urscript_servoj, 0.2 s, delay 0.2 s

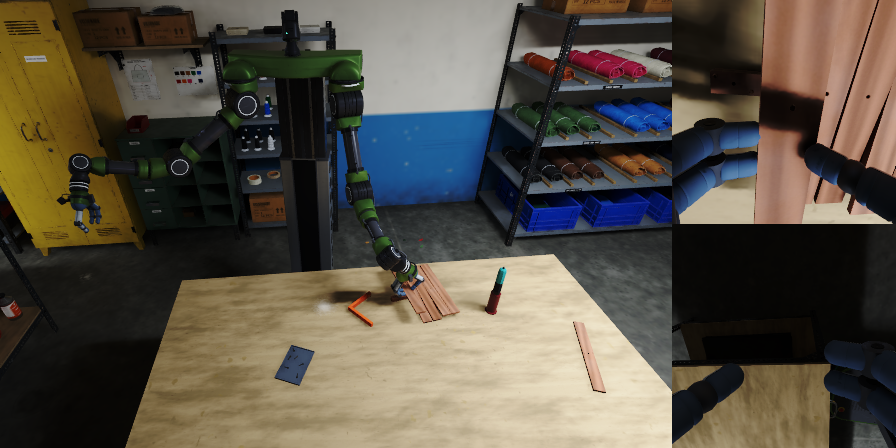R joints 54 52 58 41 -86 122, 559 -735 1146, 10 2 -99, -98 -18 -10, 54, tips 0 -36 134, 12 35 135, -12 35 135. L joints 22 21 57 -49 -81 -83, 503 503 825, -6 13 -99, -34 93 14, 27, tips 0 22 126, 12 -22 130, -12 -22 130. Torso joints 740. Base. Camera 1712 315 2000, -82 -7 -57, -8 100 -1
servoj([0.9437, 0.9103, 1.0045, 0.7075, -1.5094, 2.1254]) # right
rq_move(146) # right
set_thumb([0.000, -0.036, 0.134]) # right
set_index([0.012, 0.035, 0.135]) # right
set_middle([-0.012, 0.035, 0.135]) # right
servoj([0.3924, 0.3620, 1.0003, -0.8544, -1.4052, -1.4513]) # left
rq_move(201) # left
set_thumb([0.000, 0.022, 0.126]) # left
set_index([0.012, -0.022, 0.130]) # left
set_middle([-0.012, -0.022, 0.130]) # left
set_torso([0.740])
set_base([0.000, 0.000, 0.0000])

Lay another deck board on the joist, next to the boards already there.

servoj([0.9443, 0.9098, 1.0057, 0.7079, -1.5100, 2.1253]) # right
servoj([0.3874, 0.4456, 0.7340, -0.8962, -1.2952, -1.3156]) # left
rq_move(231) # left
set_thumb([0.000, 0.007, 0.117]) # left
set_index([0.012, -0.012, 0.126]) # left
set_middle([-0.012, -0.012, 0.126]) # left
set_base([0.000, 0.000, -0.0002])
